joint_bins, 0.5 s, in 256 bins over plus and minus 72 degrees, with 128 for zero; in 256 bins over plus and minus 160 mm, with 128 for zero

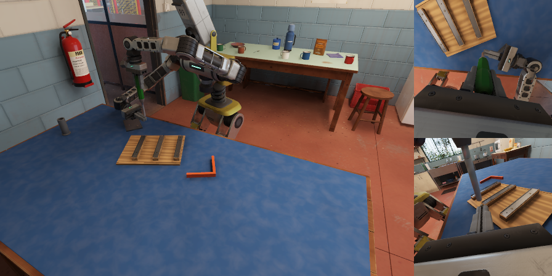R joints 30 45 -40 84 -48 77 -92, 409 -131 96, -17 97 -19, 99 17 0, 2. L joints 122 -11 -103 64 -53 88 81, 407 -118 294, 0 0 -100, 17 -98 0, 28. Torso joints 359. Base. Camera 977 959 734, -59 -60 -55, -71 70 -1

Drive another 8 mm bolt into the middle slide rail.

128 128 128 128 128 128 128 0 128 127 128 127 128 128 128 0 128 128 128 128
